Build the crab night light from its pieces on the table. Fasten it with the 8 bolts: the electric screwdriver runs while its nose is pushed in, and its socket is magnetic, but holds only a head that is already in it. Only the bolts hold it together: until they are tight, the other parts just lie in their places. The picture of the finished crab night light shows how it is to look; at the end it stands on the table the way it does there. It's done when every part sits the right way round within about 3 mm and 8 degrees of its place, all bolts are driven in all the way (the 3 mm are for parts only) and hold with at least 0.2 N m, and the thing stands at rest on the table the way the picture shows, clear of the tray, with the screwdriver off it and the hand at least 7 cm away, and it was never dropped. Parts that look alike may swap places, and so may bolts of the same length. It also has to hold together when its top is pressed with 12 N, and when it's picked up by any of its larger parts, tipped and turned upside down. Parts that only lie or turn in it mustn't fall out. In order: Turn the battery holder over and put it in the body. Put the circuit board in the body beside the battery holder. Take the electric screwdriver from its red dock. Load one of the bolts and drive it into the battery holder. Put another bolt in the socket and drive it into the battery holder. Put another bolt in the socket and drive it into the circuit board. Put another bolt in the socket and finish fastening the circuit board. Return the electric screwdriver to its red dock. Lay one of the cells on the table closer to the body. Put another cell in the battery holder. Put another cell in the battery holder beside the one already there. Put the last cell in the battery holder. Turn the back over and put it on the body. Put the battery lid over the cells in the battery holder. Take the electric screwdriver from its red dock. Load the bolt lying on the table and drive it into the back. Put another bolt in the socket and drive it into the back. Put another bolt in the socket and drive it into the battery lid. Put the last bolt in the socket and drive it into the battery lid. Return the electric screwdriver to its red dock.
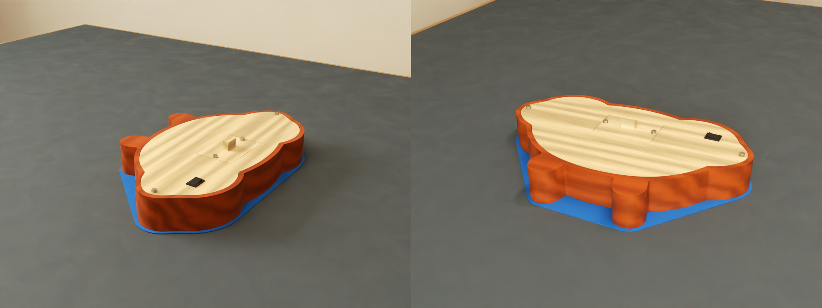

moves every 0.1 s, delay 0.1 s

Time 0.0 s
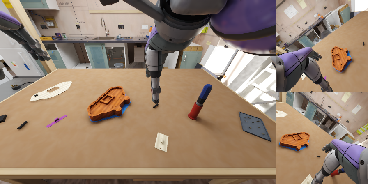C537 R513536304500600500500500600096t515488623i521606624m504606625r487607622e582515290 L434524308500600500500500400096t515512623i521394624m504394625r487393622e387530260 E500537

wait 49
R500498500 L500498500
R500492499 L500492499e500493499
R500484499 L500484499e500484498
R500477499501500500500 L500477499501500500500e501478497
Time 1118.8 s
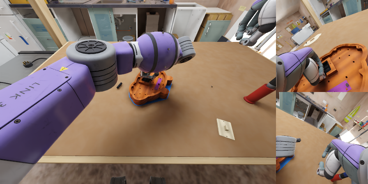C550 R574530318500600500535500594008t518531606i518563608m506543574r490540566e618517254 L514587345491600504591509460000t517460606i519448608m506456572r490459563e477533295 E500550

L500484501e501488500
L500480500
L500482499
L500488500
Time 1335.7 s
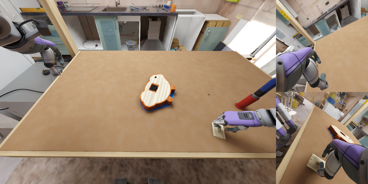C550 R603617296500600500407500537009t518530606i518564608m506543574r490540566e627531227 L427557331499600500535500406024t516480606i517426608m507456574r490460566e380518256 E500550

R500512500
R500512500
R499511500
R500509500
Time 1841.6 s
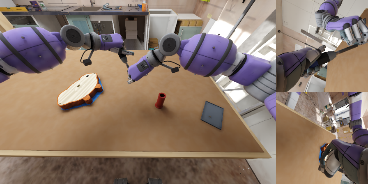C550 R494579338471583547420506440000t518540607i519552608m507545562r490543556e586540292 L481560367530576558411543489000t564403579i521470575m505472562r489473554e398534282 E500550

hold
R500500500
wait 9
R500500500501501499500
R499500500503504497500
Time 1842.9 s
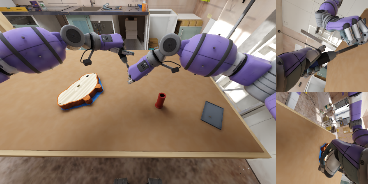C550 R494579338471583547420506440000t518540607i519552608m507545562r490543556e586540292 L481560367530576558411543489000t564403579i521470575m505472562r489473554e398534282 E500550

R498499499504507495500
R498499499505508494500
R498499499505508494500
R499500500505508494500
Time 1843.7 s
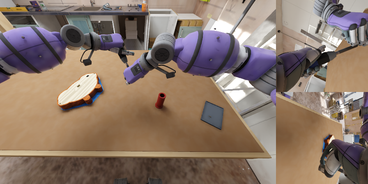C550 R494579338496578562412526461000t518540607i519551608m507545562r490543556e585533293 L481560367530576558411543489000t564403579i521470575m505472562r489473554e398534282 E500550

R499500500505509493500
R499500500505509494500
R500500499505508494500
R500500499504505496500
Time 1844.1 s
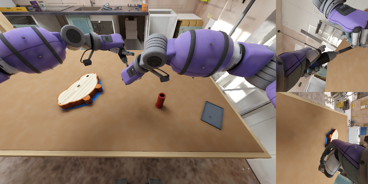C550 R494579338511573568410537475000t518540607i519551608m507545562r490543556e580531296 L481560367530576558411543489000t564403579i521470575m505472562r489473554e398534282 E500550

hold
hold
hold
hold
hold
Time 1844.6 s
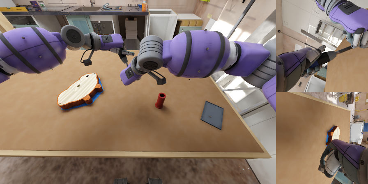C550 R494579338517570569411541481000t518540607i519551608m507545562r490543556e579530297 L481560367530576558411544489000t564403579i521470575m505472562r489473554e398534282 E500550

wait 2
Rt500510495i503486487
Rt500506497i503488490
Rt500504498i502491493
Rt500503498i502493494
Rt500503499i501494496
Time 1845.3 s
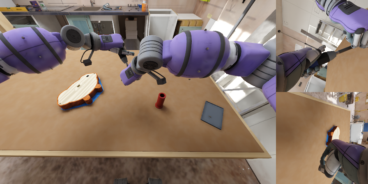C550 R494579338517570569411541481000t517539607i519551608m507545562r490543556e579530297 L481560367530576558411544489000t564403579i521470575m505472562r489473554e398534281 E500550

Rt500502499i501496496m500500501
Ri501496497m500499503r500499502
Ri501497497m500499504r500499503
Ri501497498m500499504r500498503
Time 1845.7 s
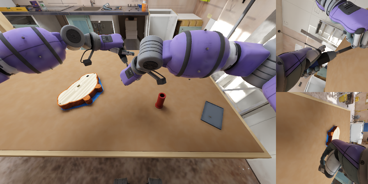C550 R494579338517570569411541481000t517539606i519552608m507544564r490543557e579530297 L481560367530576558411544489000t564403579i521470575m505472562r489473554e398534281 E500550

Rt500501499m500500503r500499503
Rm500500503
Rr500500502
Rt501501500i500498499m500500502r500499502
Rm500500502
hold
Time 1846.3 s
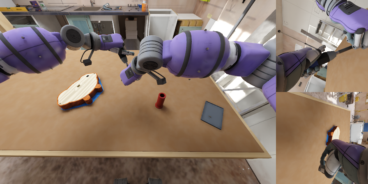C550 R494579338517570569411541481000t517539606i520551608m507544569r490541562e579530297 L481560367530576558411544489000t564403579i521470575m505472562r489473554e398534282 E500550

Rr500500501
hold
hold
hold
hold
hold
R500500500
Rm500500501
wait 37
Rt500501499
hold
hold
L497495503
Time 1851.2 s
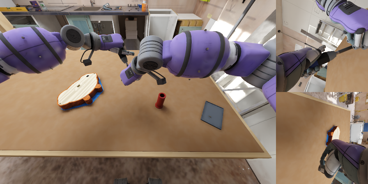C550 R494579338517570569411541481000t518539606i519551608m507544571r490541563e579530296 L481560367530576558411544489000t564403579i521470575m505472562r489473554e398534282 E500550

L494489506
L490486508
Rt500501500 L488487508500499501500
L482491506501497503500
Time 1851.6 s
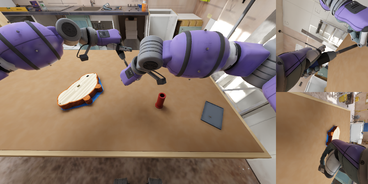C550 R494579338517570569411541481000t518539606i520550608m507544571r490541563e579530296 L478556370530576558411543489000t564403579i521470575m505472562r489473554e398534282 E500550

L475496502502494506500
R499497496t500501500 L466501497503491508500
R498493491499500500500 L461504493505489510500e479484477
R499491490499502501500 L457507491505488511500
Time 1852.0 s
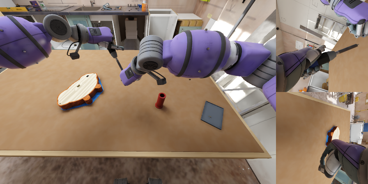C550 R494579338517570569411541480000t518539606i520550608m507544571r490541563e579530296 L468555370519576562409537483000t564403579i521470575m505472562r489473554e394531278 E500550

R502493492499505502500 L458507491504488510500
R506498494499509504500 L458510491504487511500
R509500496499513506500t500501499 L457507492505487511500
R510502497499515507500 L458506492504488511500
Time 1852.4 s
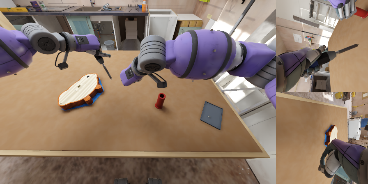C550 R496577334520572566408536489000t518539606i520550608m507544571r490541563e580530296 L446560367491571570409523466000t564403579i521470575m505472562r489473554e385528267 E500550

R511503497498517507500 L457507491504488511500
R512503497498517507500 L458507492505488511500
R512503497499516507500 L458507494505487511500
R512503498499517508500e509505496 L458508494504487511500
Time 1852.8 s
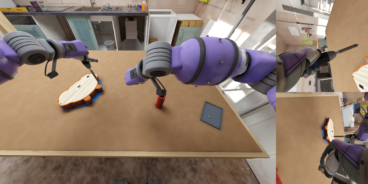C550 R501579333528576559404526511000t518539606i520550607m507544571r490541563e584534294 L426563364468562571414511451000t564403579i521470575m505472562r489473554e380530258 E500550

R512503498498517508500 L458508493504488511500e493502484
R512503497498516507500 L457507492505488511500
R512503498499517507500 L456505493505487511500
R512504498499517507500 L458509493504488510500
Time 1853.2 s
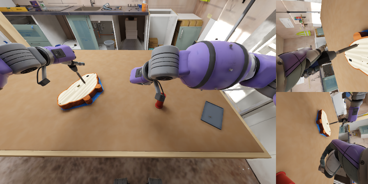C550 R506579331532581549408515535000t518539606i520550607m507544571r490541563e587535292 L406565360445550567423502436000t564403579i521470574m505472562r489473554e377530250 E500550

R513504498498517508500 L460509495504489510500
R513503498498516507500 L471509496503491507500
R513503498499516507500 L481509497502494505500
R513503498499517507500 L492509499501497503500
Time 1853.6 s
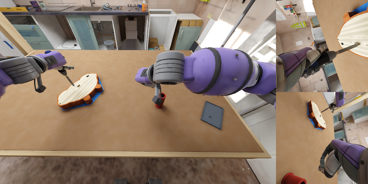C550 R511580330534585540416508554000t518539606i520550607m507544571r490541563e590539289 L392568358431539561433497426000t564403579i521470574m505472562r489473554e376532246 E500550

R513503498498517508500 L498509500
R513503497498516508500 L500506500
R513503498499516507500e506503495 L500502499
R513503498499517507500 L501500499500500499500
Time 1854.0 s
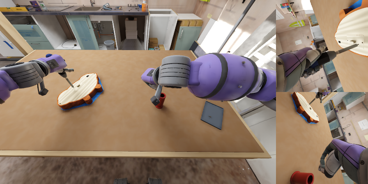C550 R518582329531591528435499576000t518539606i520550607m507544571r490541563e593542287 L389571358429536560435496424000t564403579i521470574m505472562r489473554e376533246 E500550

R513503497498517507500
R514503497498517507500 L500499500
R513503497498516507500
R513503497499516508500
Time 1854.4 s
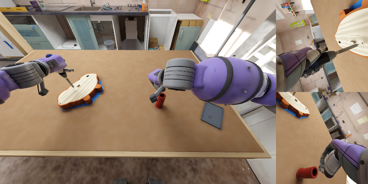C550 R523584327527595518456496590000t518539606i520550607m507544571r490541563e595544284 L389572358429537560435497424000t564403579i521470574m505472562r489473554e376533246 E500550

R514504497499516507500
R514503497498517507500
R513503497498517507500e505502495
R513503497498517507500
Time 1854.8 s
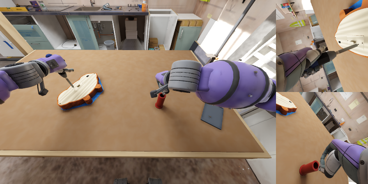C550 R529585326519598510481494598000t518539606i520550607m507544571r490541563e598547281 L389571358429537560435497424000t564403579i521470574m505472562r489473554e376533246 E500550

R514503497498516507500
R514504497498516508500
R514504497499517507500
R515505497499517507500
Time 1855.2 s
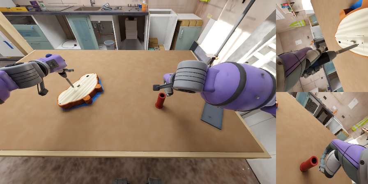C550 R535587324509600503507496600000t518539606i520550607m507544571r490541563e601548278 L389571358429537560435497424000t564403579i521470574m505472562r489473554e376533246 E500550

R515505497499516507500
R520508496499514505500
R526511494499512504500e516497481
R535515491499510502500
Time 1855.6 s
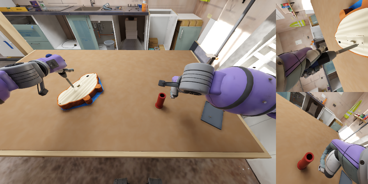C550 R542590323501600501529499596000t518539606i520550607m507544571r490541563e605550273 L389571358429537560435497424000t564403579i521470574m505472562r489473554e376533246 E500550

R541517488500509500500
R544519487500508500500
R543520487500508500500
R542519487500508500500
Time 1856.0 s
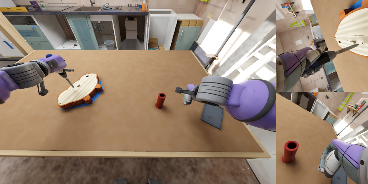C550 R560598318499600500542500591000t518539606i520550607m507544571r490541563e615548259 L389572358429537560435497424000t564403579i521470574m505472562r489473554e376533246 E500550

R543519487500508500500
R542518488500508500500
R540517489500507500500
R534515490500505500500
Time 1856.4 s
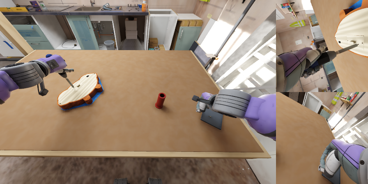C550 R578606312499600500552500585000t518539606i520550607m507544571r490541563e622542245 L389572358429537560435497424000t564403579i521470574m505472562r489473554e376533246 E500550

R529513492500504500500
R524511494
R523510494500501500500
R523510494
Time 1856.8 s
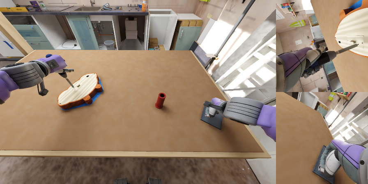C550 R591612309499600500556501583000t518539606i520550607m507544571r490541563e624536236 L389572358429537560435497424000t564403579i521470574m505472562r489473554e376533246 E500550

R523509495
R521508495
R517507496
R511505498
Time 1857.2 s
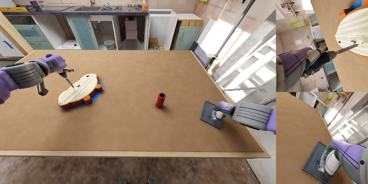C550 R600615307499600500557501582000t518539606i520550607m507544571r490541563e625532232 L389572358429537560435497424000t564403579i521470574m505472562r489473554e376533246 E500550

hold
hold
hold
hold
hold
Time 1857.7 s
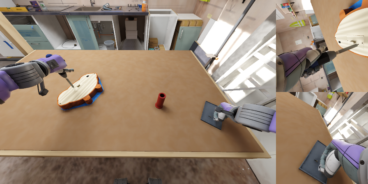C550 R602616307499600500557500582000t518539606i520550607m507544571r490541563e625531231 L389572358429537560435497424000t564403579i521470574m505472562r489473554e376533246 E500550

hold
hold
hold
hold
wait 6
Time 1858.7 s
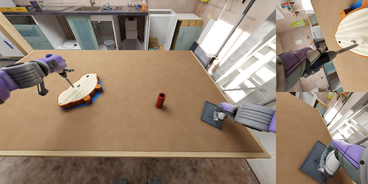C550 R602616307499600500557500582000t518539606i520550607m507544571r490541563e625531231 L389572358429537560435497424000t564403579i521470574m505472562r489473554e376533246 E500550

hold
hold
hold
hold
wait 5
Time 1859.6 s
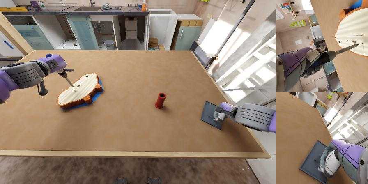C550 R602616307499600500557500582000t518539606i520550607m507544571r490541563e625531231 L389572358429537560435497424000t564403579i521470574m505472562r489473554e376533246 E500550

hold
hold
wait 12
R499501500t500501500
R495504503t500499500i499503500m500500501r500500501 L500502499
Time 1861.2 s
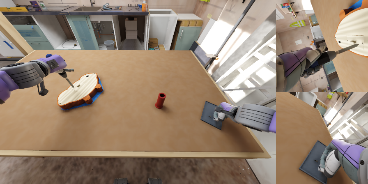C550 R602616307499600500557500582000t518539606i520550607m507544571r490541563e625531231 L389572358429537560435497424000t564403579i521470574m505472562r489473554e376533246 E500550

R492507506500499500500t500496500i499507500m500500502r500500503 L500504498
R493508506t500494500i499509500 L500505498
R496508503m499500502 L500504498
R498508501
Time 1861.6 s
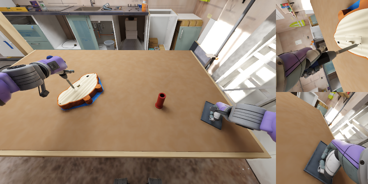C550 R599619309499600500556501583001t518535606i519558607m507544573r490541565e625535233 L389574357429537560435496424000t564403579i521470574m505472562r489473554e376534246 E500550

R499508500 L500500499
L500500500
L500501500
L501502499
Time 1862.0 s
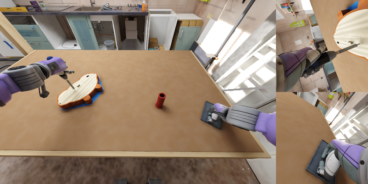C550 R599622309499600500556500583003t518534606i518560607m506544574r490541566e625537235 L389574357429537560435497424000t564403579i521470574m505472562r489473554e376534246 E500550

L501503499
L501503500
hold
hold
